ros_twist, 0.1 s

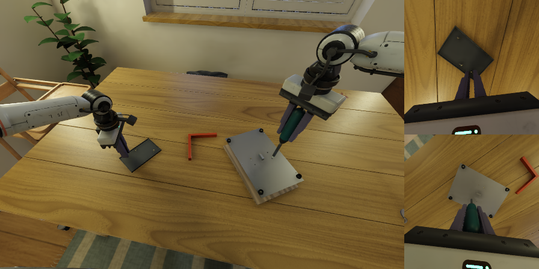R 496 -250 966, 0 0 -100, 76 65 0, 31. L 519 330 793, -1 3 -100, -99 -12 0, 11. Base. Camera 148 3 1357, 65 2 -76, 4 -100 0

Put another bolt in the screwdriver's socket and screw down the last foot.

right_twist: {linear: {x: -0.003, y: 0.000, z: -0.016}, angular: {x: 0.00, y: 0.00, z: 0.00}}
right_gripper: {position: 0.000}
left_twist: {linear: {x: 0.006, y: -0.028, z: -0.034}, angular: {x: -0.05, y: -0.04, z: 0.00}}
left_gripper: {position: 0.011}
cmd_vel: {linear: {x: 0.000, y: 0.000}, angular: {z: 0.00}}
